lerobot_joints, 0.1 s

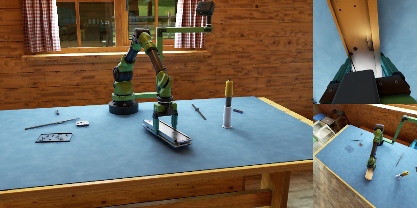R joints -20 40 -5 90 -11 59 -19, 456 137 41, 0 1 -100, 28 -96 0, 83. Camera 1844 -194 570, -94 20 -28, 20 98 0
{"j1.pos": -19.8, "j2.pos": 40.0, "j3.pos": -4.7, "j4.pos": 90.0, "j5.pos": -11.3, "j6.pos": 58.7, "j7.pos": -18.7, "grip.pos": 88}

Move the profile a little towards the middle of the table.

{"j1.pos": -20.0, "j2.pos": 36.7, "j3.pos": -4.6, "j4.pos": 95.7, "j5.pos": -10.6, "j6.pos": 55.8, "j7.pos": -17.7, "grip.pos": 77}
